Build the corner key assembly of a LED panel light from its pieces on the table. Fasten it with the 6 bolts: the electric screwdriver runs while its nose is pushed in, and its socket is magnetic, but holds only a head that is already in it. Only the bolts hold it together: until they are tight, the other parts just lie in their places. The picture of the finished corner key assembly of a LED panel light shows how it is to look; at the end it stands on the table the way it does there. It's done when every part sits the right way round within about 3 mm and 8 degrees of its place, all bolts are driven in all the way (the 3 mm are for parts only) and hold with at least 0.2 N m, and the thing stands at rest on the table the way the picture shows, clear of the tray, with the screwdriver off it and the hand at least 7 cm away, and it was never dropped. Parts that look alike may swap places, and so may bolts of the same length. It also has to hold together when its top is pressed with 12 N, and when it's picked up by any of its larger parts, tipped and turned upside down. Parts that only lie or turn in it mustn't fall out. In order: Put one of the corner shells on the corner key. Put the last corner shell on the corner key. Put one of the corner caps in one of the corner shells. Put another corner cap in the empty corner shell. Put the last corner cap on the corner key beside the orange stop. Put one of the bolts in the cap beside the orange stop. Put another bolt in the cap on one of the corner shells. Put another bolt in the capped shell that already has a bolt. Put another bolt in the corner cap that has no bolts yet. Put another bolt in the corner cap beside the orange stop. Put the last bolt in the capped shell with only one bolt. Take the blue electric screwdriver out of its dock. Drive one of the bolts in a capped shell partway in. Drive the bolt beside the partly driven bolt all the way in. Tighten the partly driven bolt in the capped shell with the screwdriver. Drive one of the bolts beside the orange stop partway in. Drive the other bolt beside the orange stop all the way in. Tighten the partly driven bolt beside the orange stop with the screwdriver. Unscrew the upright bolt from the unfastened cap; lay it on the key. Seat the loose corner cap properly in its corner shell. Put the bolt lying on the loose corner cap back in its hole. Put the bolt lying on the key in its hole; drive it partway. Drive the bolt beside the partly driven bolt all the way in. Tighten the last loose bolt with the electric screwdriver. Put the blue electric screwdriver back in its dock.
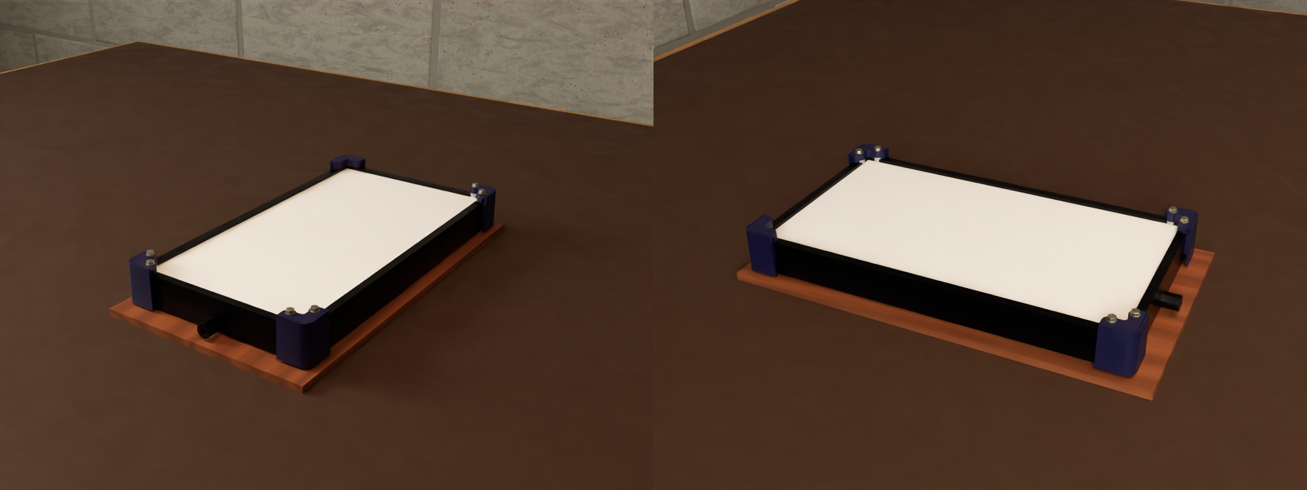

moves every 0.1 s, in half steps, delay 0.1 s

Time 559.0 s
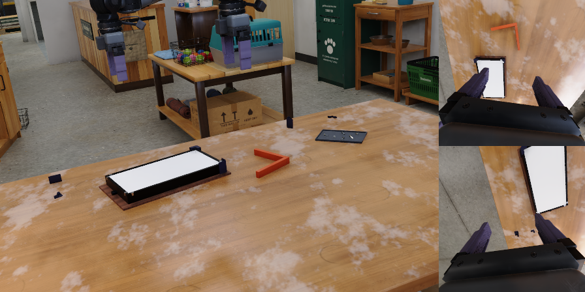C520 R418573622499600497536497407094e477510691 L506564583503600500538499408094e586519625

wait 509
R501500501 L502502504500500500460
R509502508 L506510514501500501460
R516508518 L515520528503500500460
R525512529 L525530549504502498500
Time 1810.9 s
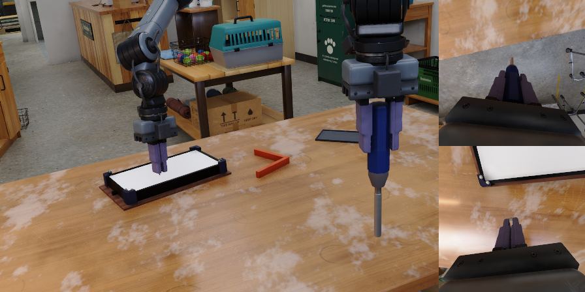C520 R447618543498600493579505561006e468513613 L554568430502600501600498501030e618469416

R425510564529492522500
R428506564529492522500e491488478
R428502564529492522500
R426500562529494522500
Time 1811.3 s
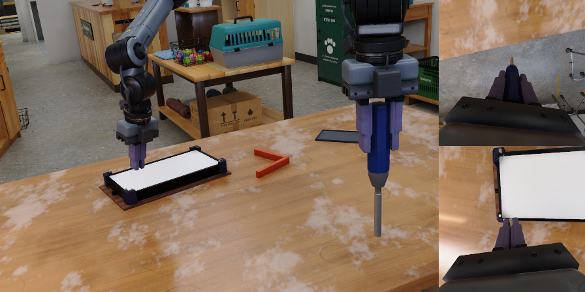C520 R431619558482597514575504566006e466511609 L555568430502600501600498501030e618469416

R428502561529494522500
R430506558529494522500
R436514555527496521500
R454530542520498514500
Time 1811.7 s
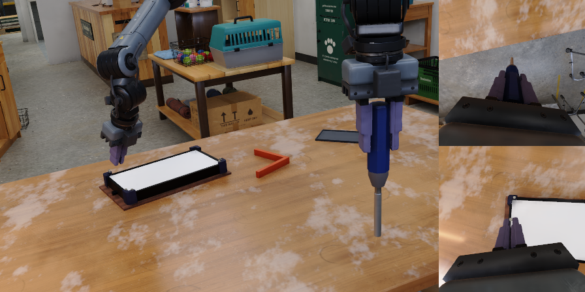C520 R415620572466588534571501570006e467513602 L554568430502600501600498501030e618469416

R474544525511498508500
R489540509
R499528501
R500518500
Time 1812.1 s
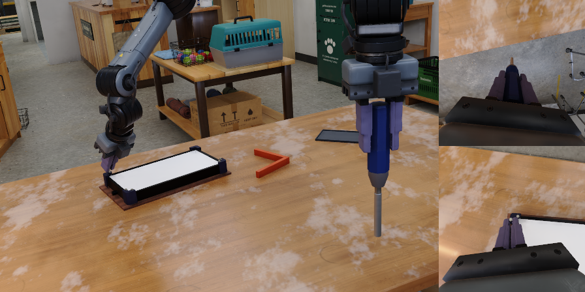C520 R409628577461583540571499571006e469518597 L555568430502600501600498501030e618469416

R503512500
R504508498
R501504499
hold
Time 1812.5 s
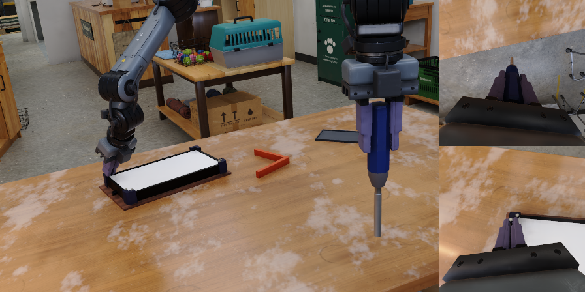C520 R410630577461583540571499571006e470519596 L554568430502600501600498501030e618469416

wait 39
R500502500
R499504501
R499506501
R500506500
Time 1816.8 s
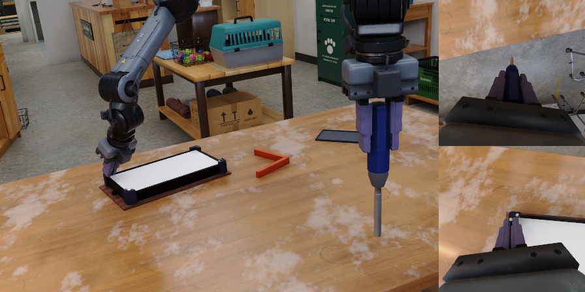C520 R409631577461583540571499571006e470520596 L554568430502600501600498501030e618469416

hold
R499504499
hold
R501502499
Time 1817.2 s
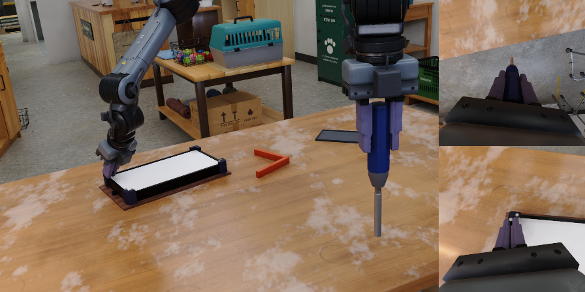C520 R409632577461583540571499571006e471521595 L554568430502600501600498501030e618469416

R501502499
R500504500
hold
hold
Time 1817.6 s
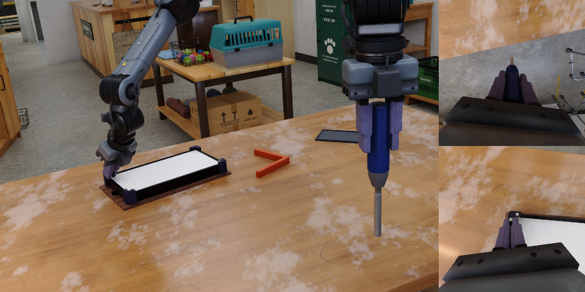C520 R409632577461583540571499571006e471521595 L554568430502600501600498501030e618469416

hold
hold
hold
hold
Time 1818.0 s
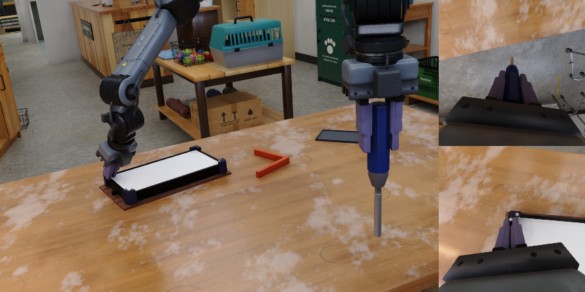C520 R409632577461583540571499571006e471521595 L554568430502600501600498501030e618469416

hold
R500500500
hold
hold
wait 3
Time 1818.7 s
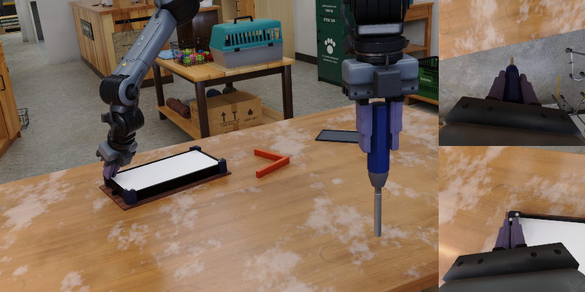C520 R409632577461583540571499571006e471521595 L554568430502600501600498501030e618469416

hold
hold
hold
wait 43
R500500500501500501514
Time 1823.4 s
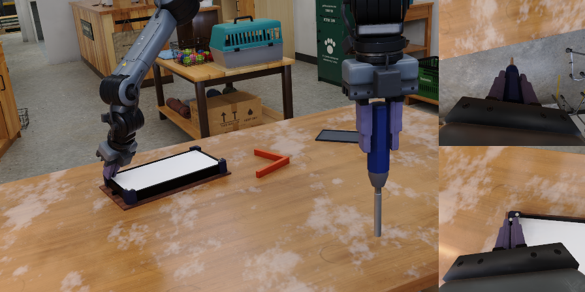C520 R409632577461583540571499571006e471521595 L554568430502600501600498501030e618469416

R500500500500500500506
hold
hold
hold
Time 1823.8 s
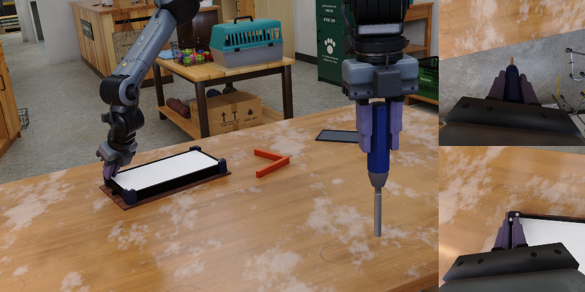C520 R409632577461583540571499571015e471521595 L554568430502600501600498501030e618469416

hold
R500494500
R499482501
R497466503
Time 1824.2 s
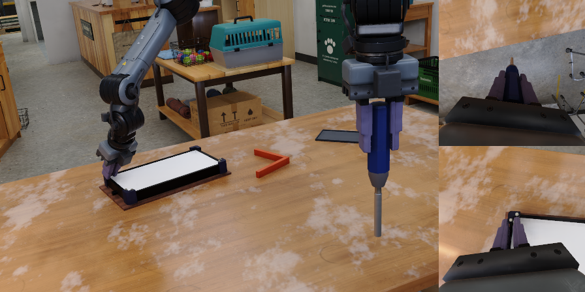C520 R409630577461583540571499571012e470520596 L555568430502600501600498501030e618469416

R497448503
R499438501
R497436500e482458524
R499444499
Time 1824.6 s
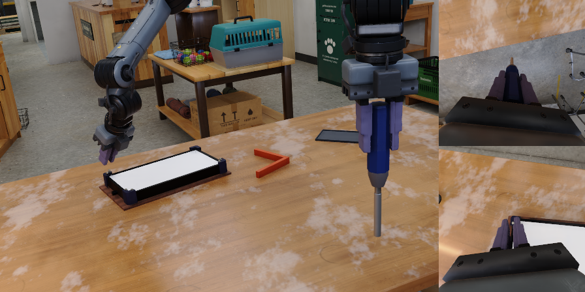C520 R409618578460583539570500571012e466512603 L554568430502600501600498501030e618469416

R499458499
R501474501
R501488501501500501500
hold
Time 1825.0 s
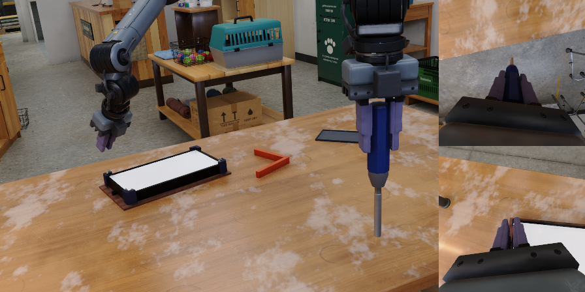C520 R409611578460583540570500571012e465508605 L554568430502600501600498501030e618469416

hold
hold
hold
B503499504
B511495514
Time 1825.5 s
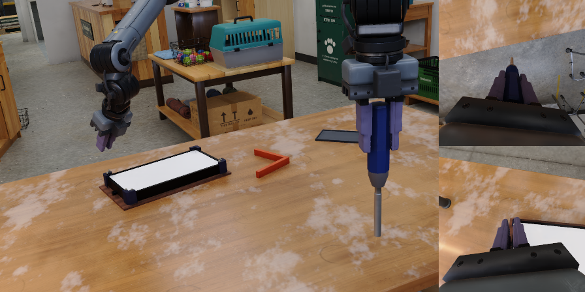C520 R409611577460582540570500571012e464508605 L555568430502600501600498502030e618469416

B519492525
B520493525
B511496514
hold
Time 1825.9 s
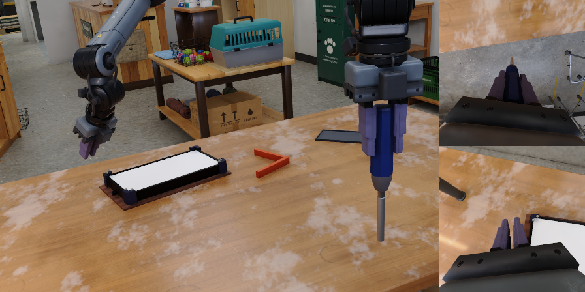C520 R399611563457582537566500576012e454508595 L554568425501600501600499508030e620469416

hold
hold
hold
hold
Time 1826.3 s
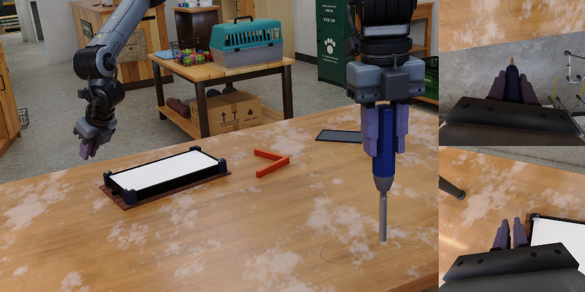C520 R401611564457582537566500575012e455508595 L555568426501600501600498508030e620469416

hold
hold
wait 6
R500500500499502499521
R502502504496506499500
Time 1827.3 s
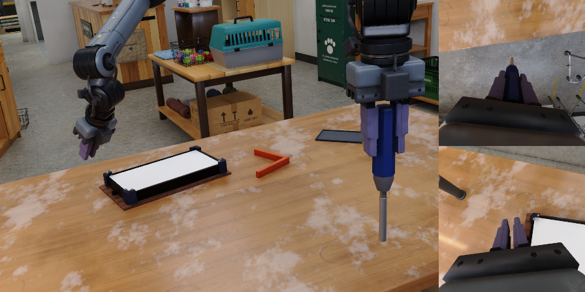C520 R401611564458583537566500575012e455508595 L555568426502600501600498508030e620469416

R503504508491514497500
R506506514487520496500
R506506517483526495500
R505508518481530493500
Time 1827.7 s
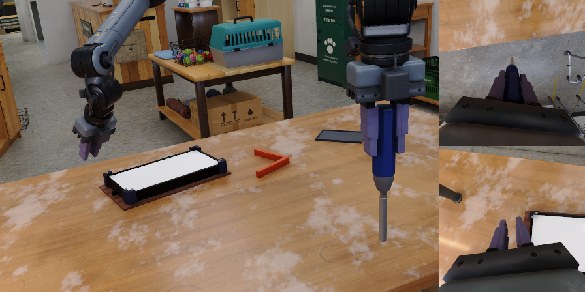C520 R401612567464586535574504567033e455508599 L555568426501600501600498508030e620469416

R506508517480530492500
R507506515480530492500
R507506515481532493500
R506508517481532493500
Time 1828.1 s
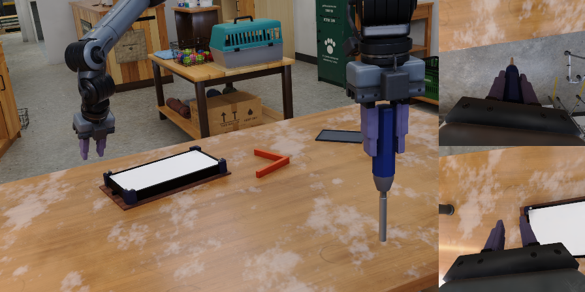C520 R403614571477593529588508547033e455509604 L555568426501600501600498508030e620469417

R507508515481532493500
R507506518481532493500
R507508518481532493500
R506508517481532493500
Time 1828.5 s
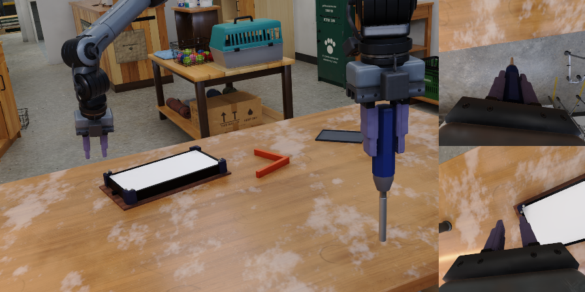C520 R404615575488597520597508522033e456509610 L555568426501600501600498508030e620469416

R507508515483532492500
R506506514484532493500
R506508514484532493500
R503512517481532493500
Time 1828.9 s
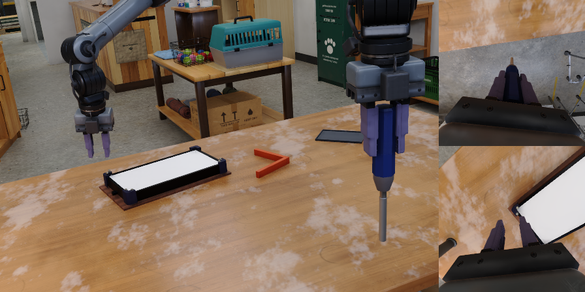C520 R405617578496600509600504497033e457510615 L555568426501600501600498508030e620469417

R502524516484530493500
R502544510489522495500
R501554501491514497500
R504546501496506499500
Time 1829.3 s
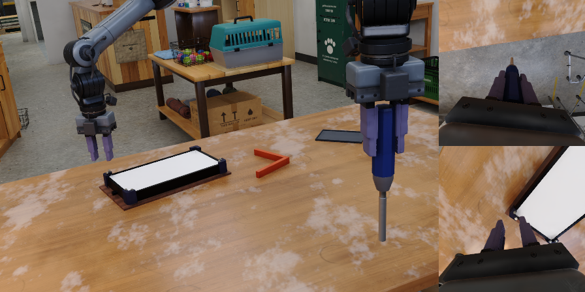C520 R406624582502600499597498477033e459515615 L555568426501600501600498508030e620469416

R501530501
R500518503
R500510500
R500506500
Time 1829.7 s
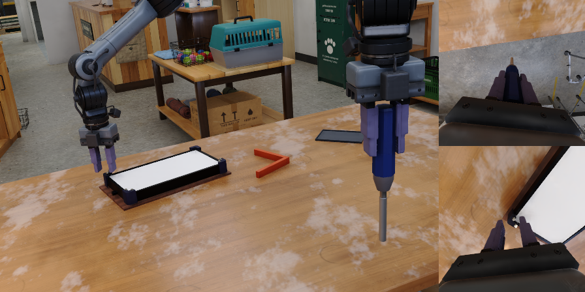C520 R406631582502600498597497475033e460518612 L555568426502600501600498508030e620469416

R501502499
hold
hold
hold
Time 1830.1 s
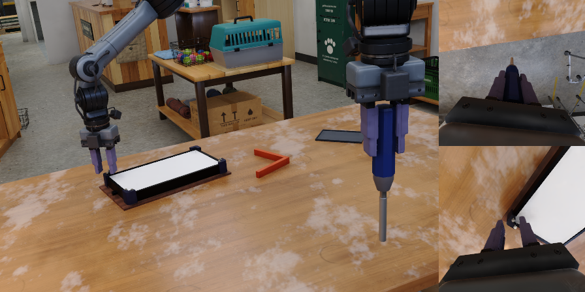C520 R406631582502600498597497475033e460518612 L555568426502600501600498508030e620469416

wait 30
R500504500
R500512503
R500514503
R501508501
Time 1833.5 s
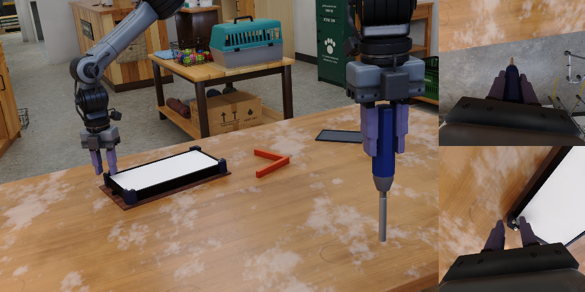C520 R406633583502600498597497475033e461519611 L555568426502600501600498508030e620469416

hold
hold
R500500500500500500497
hold
hold
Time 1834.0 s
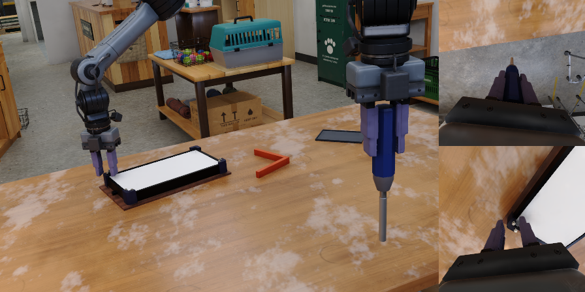C520 R406633583502600498597497475033e461519611 L555568426502600501600498508030e620469416

R499500499500500500497
hold
R501500499500500500497
hold
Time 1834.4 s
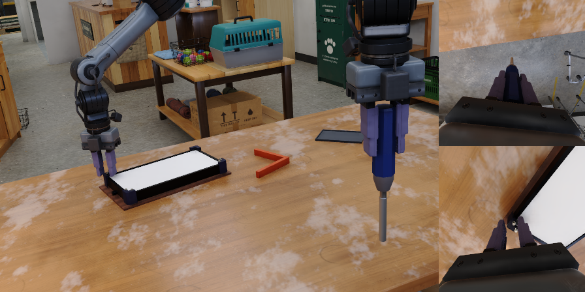C520 R406633582502600498597497475024e461519611 L555568426502600501600498508030e620469416

R500500500500500500497
hold
R499500499500500500497
hold
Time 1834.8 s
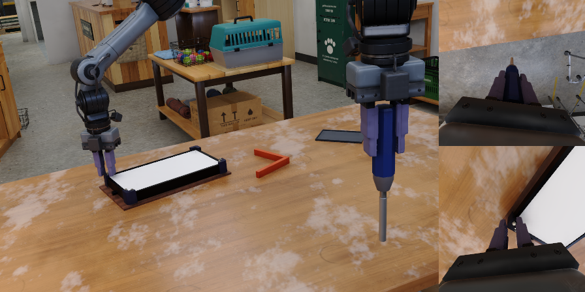C520 R406633583502600498597497475021e461519611 L555568426501600501600498508030e620469416

hold
R501500499
hold
hold
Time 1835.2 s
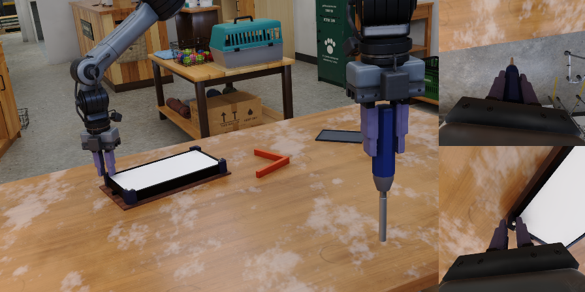C520 R406633583502600498597498475021e461519611 L555568426501600501600498508030e620469416

hold
hold
hold
hold
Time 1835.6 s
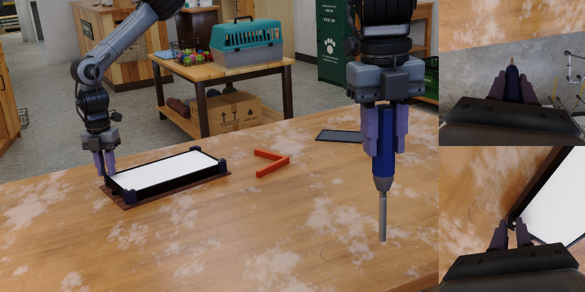C520 R406633583502600498597498475021e461519611 L555568426501600501600498508030e620469416

hold
hold
hold
hold
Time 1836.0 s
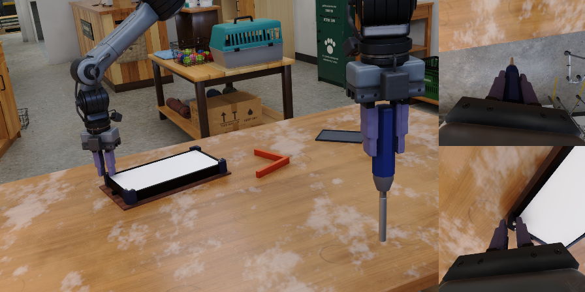C520 R406633583502600498597498475021e461519611 L555568426501600501600498508030e620469416

hold
hold
hold
hold
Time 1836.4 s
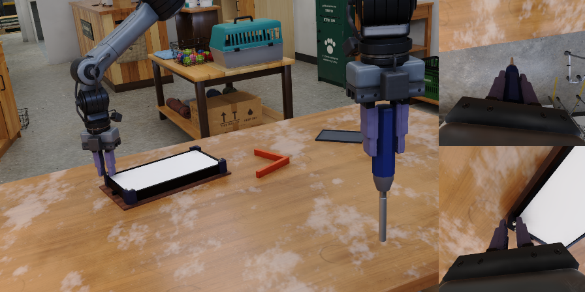C520 R406633583502600498597498475021e461519611 L555568426501600501600498508030e620469416

hold
hold
hold
hold
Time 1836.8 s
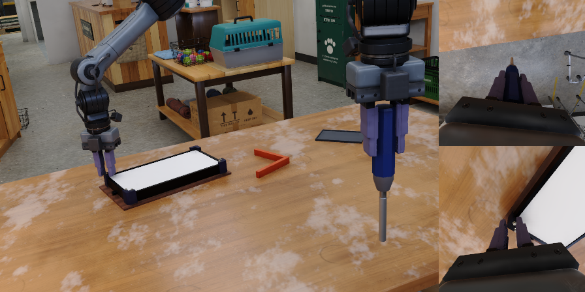C520 R406633583502600498597498475021e461519611 L555568426501600501600498508030e620469416

hold
hold
hold
hold
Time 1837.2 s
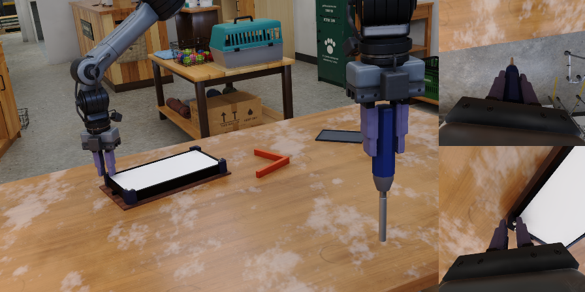C520 R406633583502600498597498475021e461519611 L555568426501600501600498508030e620469416

hold
hold
hold
hold
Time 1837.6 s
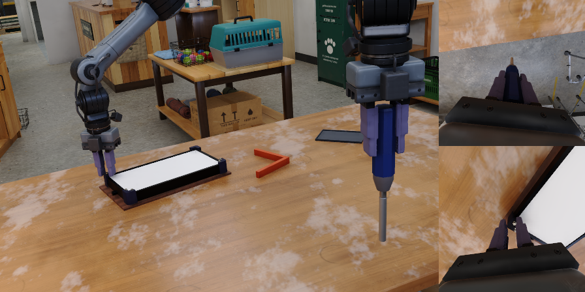C520 R406633583502600498597498475021e461519611 L555568426501600501600498508030e620469416

hold
hold
hold
hold
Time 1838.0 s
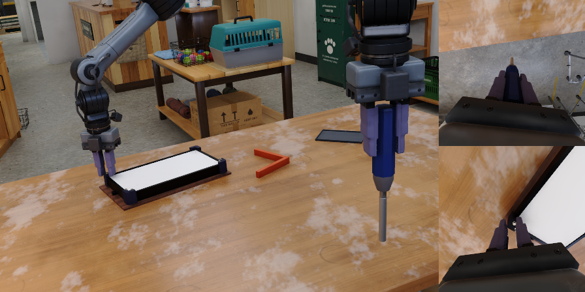C520 R406633583502600498597498475021e461519611 L555568426501600501600498508030e620469416

hold
hold
hold
hold
